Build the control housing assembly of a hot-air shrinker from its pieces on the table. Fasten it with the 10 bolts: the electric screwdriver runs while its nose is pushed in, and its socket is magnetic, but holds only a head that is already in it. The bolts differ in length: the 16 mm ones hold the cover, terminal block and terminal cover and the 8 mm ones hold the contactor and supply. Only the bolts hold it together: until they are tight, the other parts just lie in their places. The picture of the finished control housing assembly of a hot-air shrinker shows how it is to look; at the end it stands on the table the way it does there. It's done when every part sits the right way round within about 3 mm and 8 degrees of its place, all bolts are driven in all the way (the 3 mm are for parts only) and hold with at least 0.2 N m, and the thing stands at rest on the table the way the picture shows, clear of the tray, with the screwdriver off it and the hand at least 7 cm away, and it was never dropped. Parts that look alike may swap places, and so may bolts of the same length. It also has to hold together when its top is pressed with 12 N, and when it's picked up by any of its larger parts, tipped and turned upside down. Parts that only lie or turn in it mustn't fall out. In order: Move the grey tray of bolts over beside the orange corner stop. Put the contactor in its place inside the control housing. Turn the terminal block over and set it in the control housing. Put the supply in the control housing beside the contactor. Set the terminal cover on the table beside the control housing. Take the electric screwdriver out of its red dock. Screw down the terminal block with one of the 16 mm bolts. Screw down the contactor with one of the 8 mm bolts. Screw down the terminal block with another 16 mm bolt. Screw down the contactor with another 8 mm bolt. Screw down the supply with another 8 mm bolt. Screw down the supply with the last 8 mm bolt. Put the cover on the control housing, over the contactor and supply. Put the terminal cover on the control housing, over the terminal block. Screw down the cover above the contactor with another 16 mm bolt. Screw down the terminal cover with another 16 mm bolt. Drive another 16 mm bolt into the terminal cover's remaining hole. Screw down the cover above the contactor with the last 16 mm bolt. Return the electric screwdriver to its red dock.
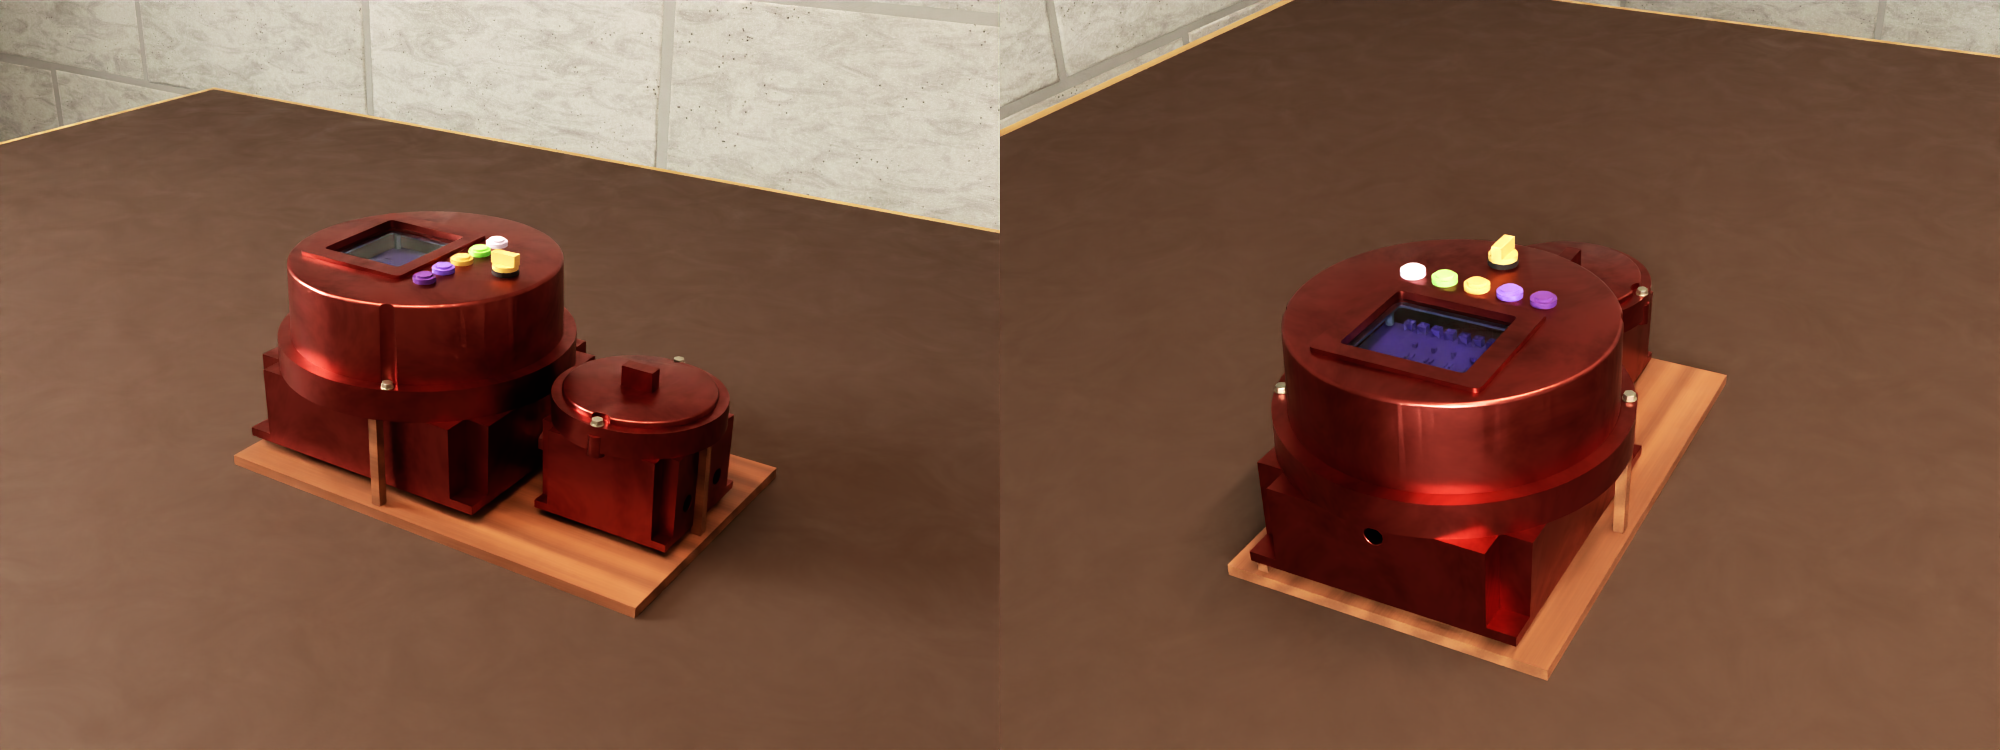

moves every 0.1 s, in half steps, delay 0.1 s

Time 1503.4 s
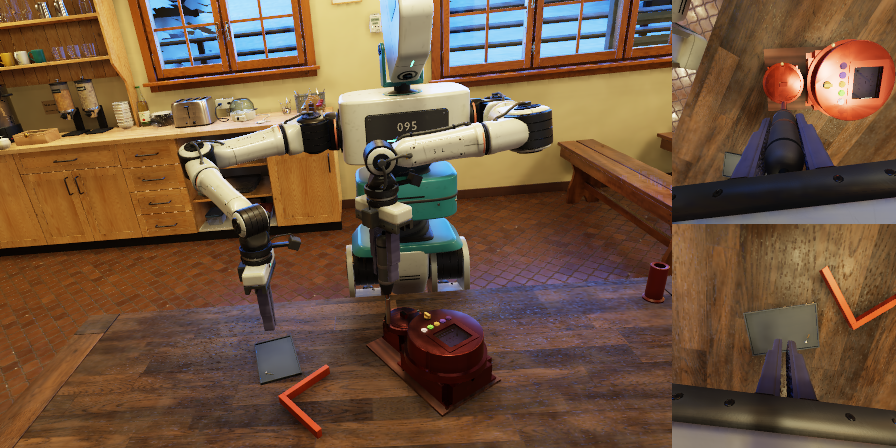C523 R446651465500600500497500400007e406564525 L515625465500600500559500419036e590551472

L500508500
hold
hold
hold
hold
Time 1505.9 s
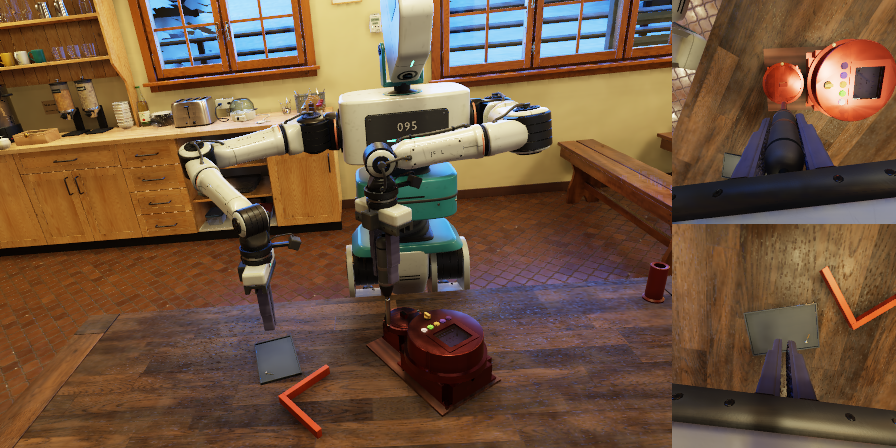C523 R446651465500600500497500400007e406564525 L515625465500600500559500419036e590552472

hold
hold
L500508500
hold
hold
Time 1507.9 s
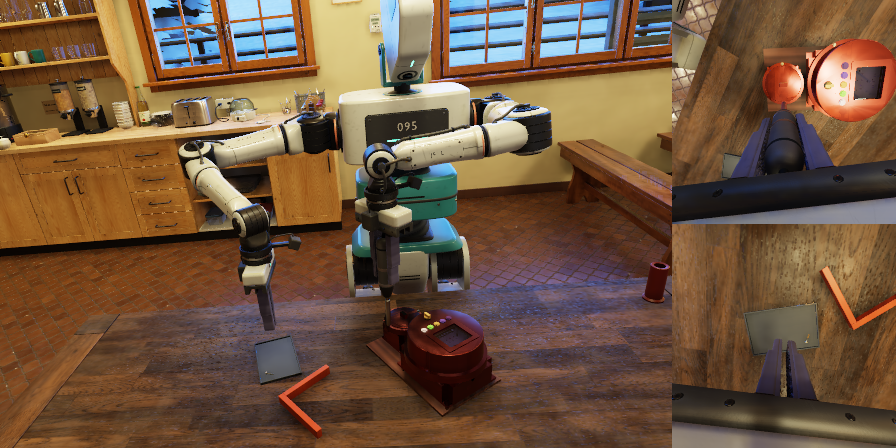C523 R446651465500600500497500400007e406564525 L515626465500600500559500419036e590552472

L500508500
hold
hold
hold
hold
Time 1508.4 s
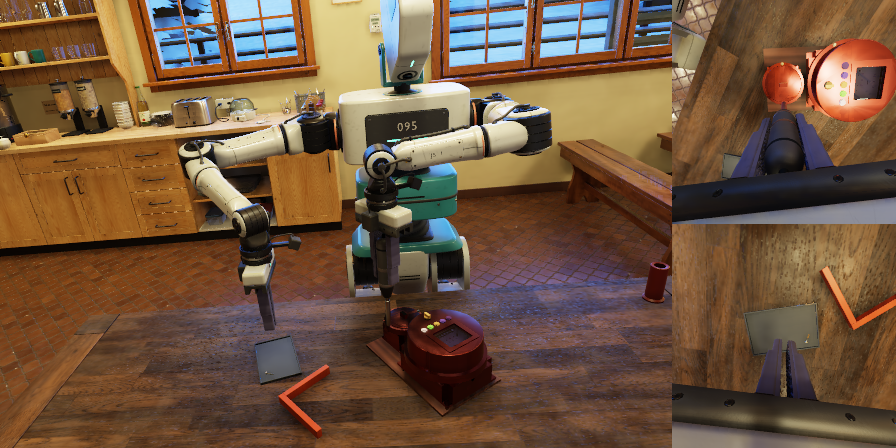C523 R446651465500600500497500400007e406564525 L515626465500600500559500419036e590552472

hold
hold
L500508500
hold
hold
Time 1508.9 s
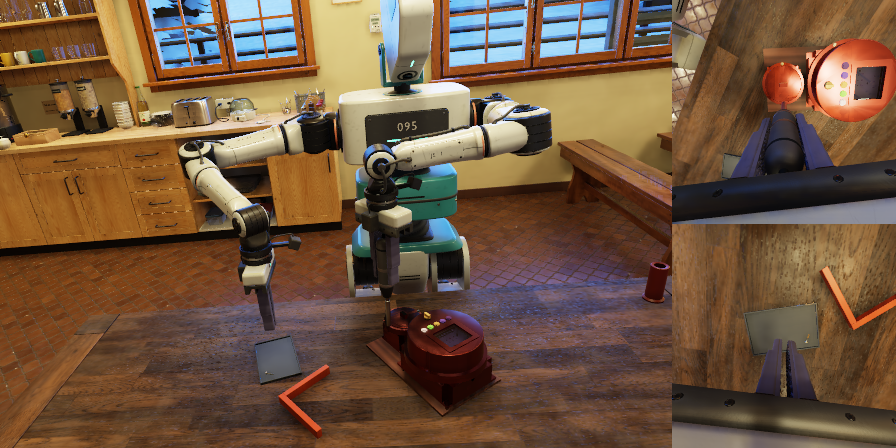C523 R446651465500600500497500400007e406564525 L515626465500600500559500420036e590552472

hold
L502506500500502500500
hold
hold
L500508500
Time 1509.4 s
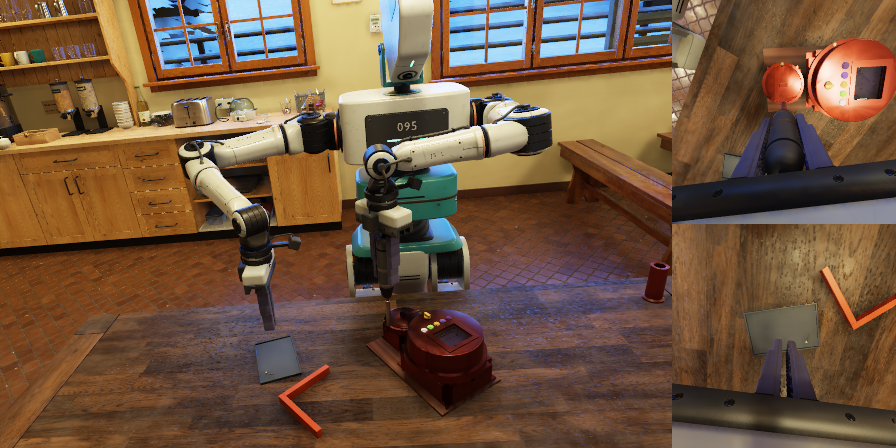C523 R446651465500600500497500400007e406564525 L515626465500600500559500419036e590552472

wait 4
L502508500
hold
hold
L500508500
hold
hold
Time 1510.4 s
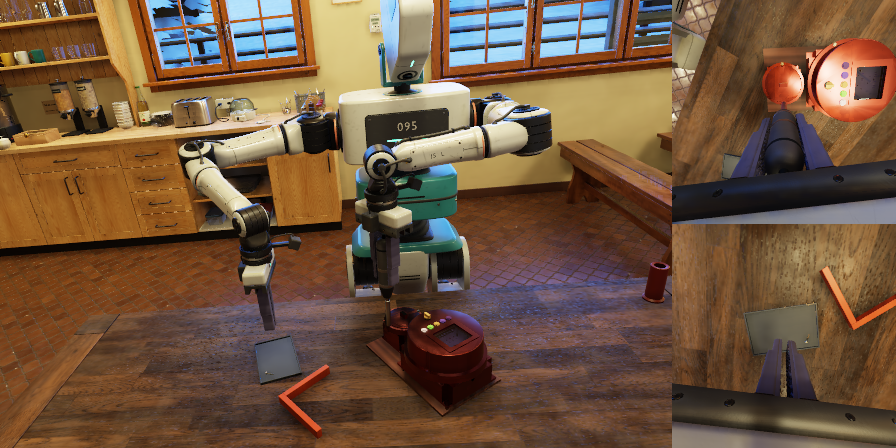C523 R446651465500600500497500400007e406564525 L515627465500600500559500419036e590553472

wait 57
L500506500
L500502500
L500496500
L502488500
L502476500
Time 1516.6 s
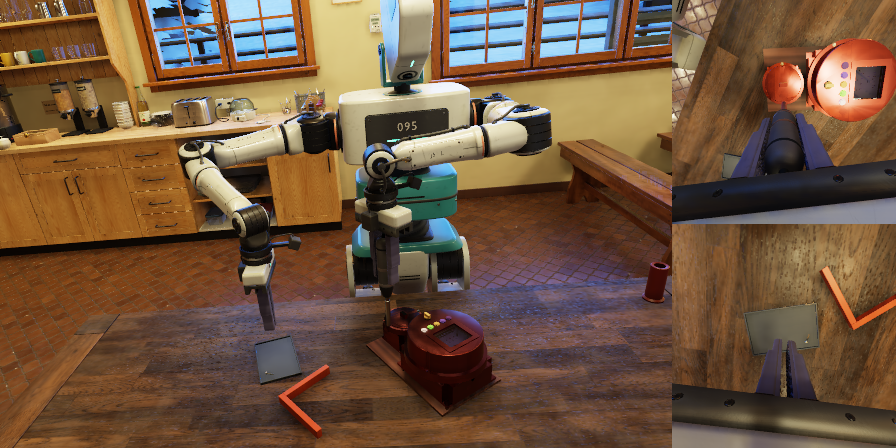C523 R446651465500600500497500400007e406564525 L515626465500600500559500419036e590552472

L500458500
L500450502
L500452502e499470504
L500464500
L500476500
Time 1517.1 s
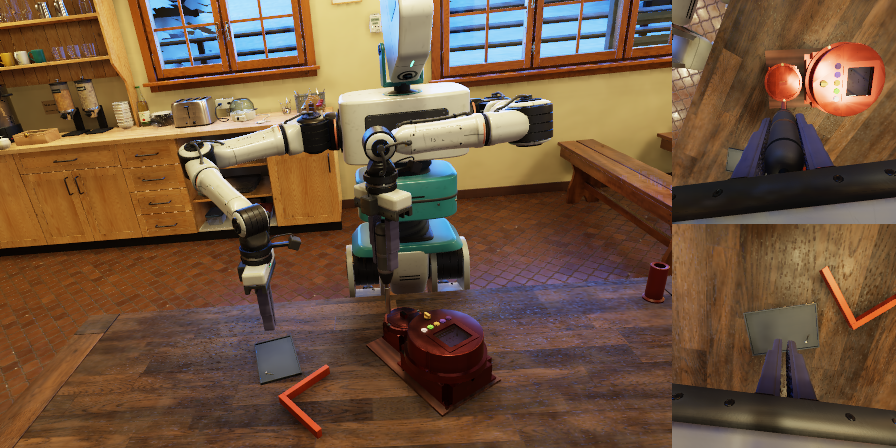C523 R446651465500600500497500400007e406564525 L516615465500600500559500419036e590546473

hold
hold
L500498500
hold
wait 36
R500502500500506500500 L506496501
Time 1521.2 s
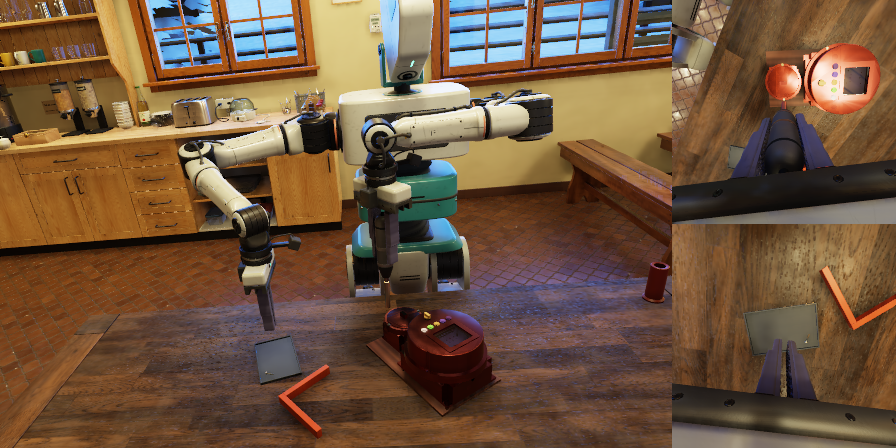C523 R446651465500600500497500400007e406564525 L515614465500600500559500419036e590546473

R502502498500514498500 L517492503
R501504496500530498500 L536484508
R501508494501550496500 L555476513
R500510490501566496500 L572470518
R500510490501574494500 L585468520e583480508
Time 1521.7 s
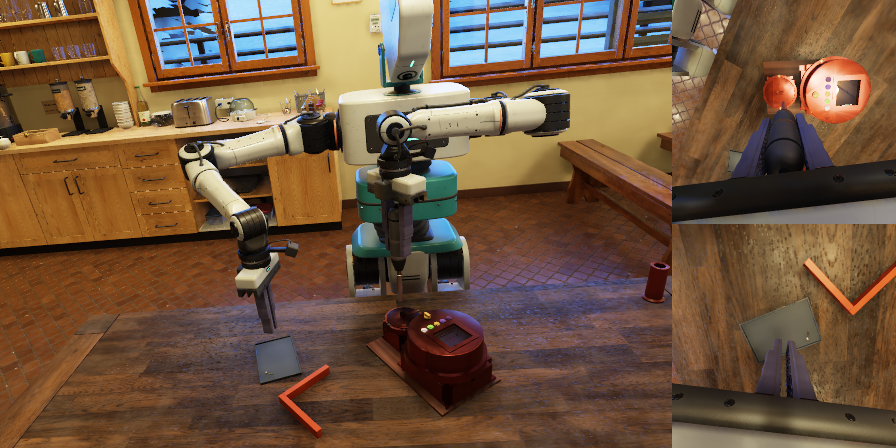C523 R447654463503600500455501411007e406565525 L530608469499600500559500419036e603544473

R500512490501578494500 L589468521
R498512490501578494500 L587466521
R500512490503576495500 L587466521
R500510488503576495500 L587464521
R500512488505576493500 L589464521e582486538
